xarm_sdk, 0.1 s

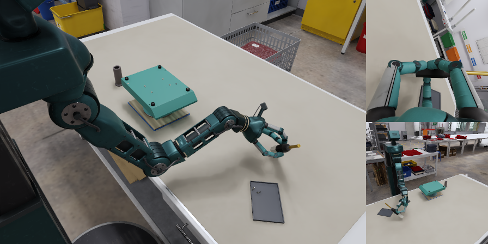R 662 -237 102, 49 -81 -33, -69 -59 41, 16, tips 0 -8 143, 6 4 144, -29 17 153. Base. Camera -33 -556 813, 46 59 -67, 79 -61 1
arm.set_servo_cartesian([661.8, -236.7, 102.0, 128.5, -58.1, -2.8])
arm.set_gripper_position(90)
arm.move_thumb(0.0, -8.1, 143.3)
arm.move_index(6.2, 3.6, 143.9)
arm.move_middle(-28.6, 16.5, 152.8)
base.move(0.0, 0.0, 0.0)

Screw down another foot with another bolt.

arm.set_servo_cartesian([659.6, -235.4, 102.0, 143.6, -60.8, -19.9])
arm.set_gripper_position(6)
arm.move_thumb(0.0, -4.0, 141.2)
arm.move_index(-6.6, -3.3, 134.1)
arm.move_middle(10.2, -5.4, 128.8)
